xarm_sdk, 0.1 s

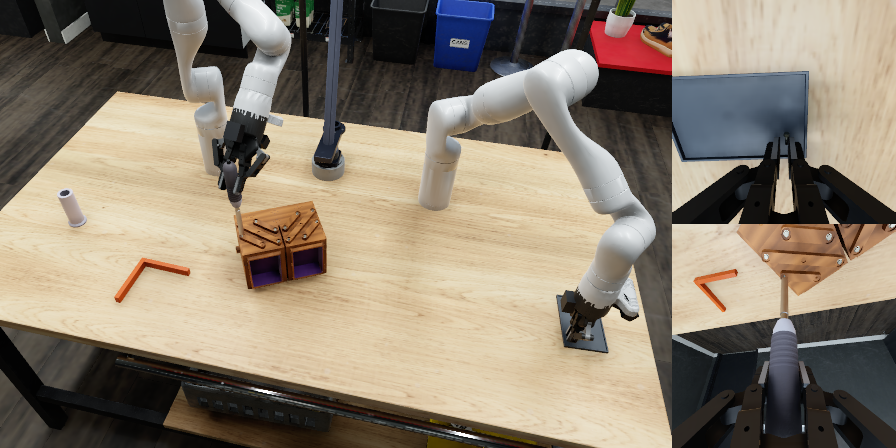R 449 -104 309, 64 -14 -75, 23 97 1, 29. L 462 679 28, 0 0 -100, 100 2 0, 9. Camera 1250 296 1046, -69 -15 -70, -22 98 1
right.set_servo_cartesian([449.0, -103.5, 309.5, 179.1, 41.2, 166.2])
right.set_gripper_position(285)
left.set_servo_cartesian([461.9, 679.4, 28.2, -180.0, 0.0, 91.0])
left.set_gripper_position(85)

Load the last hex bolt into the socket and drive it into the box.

right.set_servo_cartesian([447.7, -102.9, 308.5, 178.8, 41.3, 166.0])
right.set_gripper_position(0)
left.set_servo_cartesian([464.1, 678.8, 28.2, -180.0, 0.1, 91.0])
left.set_gripper_position(92)
